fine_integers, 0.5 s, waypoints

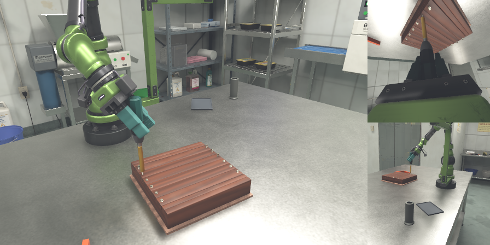R 370 -53 181, 48 41 -78, -65 76 1, 33. Camera 847 -312 432, -72 56 -41, 62 78 -2
37002,-5256,18106,-8557,23375,3092,3278

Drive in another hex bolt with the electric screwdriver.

37004,-5257,17811,-8581,23399,3095,26
